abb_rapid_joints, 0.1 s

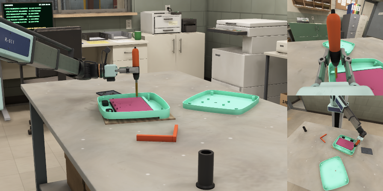R joints -47 71 160 160 -99 -69 -75, 767 447 152, 93 -36 1, -36 -93 10, 29. Torso joints 675. Base. Camera 56 -1239 473, 40 89 -23, 91 -41 -1
MoveAbsJ [-46.6,70.8,159.6,159.6,-99.0,-69.0,-75.0], vmax, fine, tool0;
g_MoveTo 29.3;
Set_torso [675.0];
Set_base [0.0,0.0,0.0];

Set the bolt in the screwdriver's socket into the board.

MoveAbsJ [-46.6,70.8,159.6,159.6,-99.0,-68.9,-75.0], vmax, fine, tool0;
g_MoveTo 0.0;
Set_base [0.0,0.1,0.0];
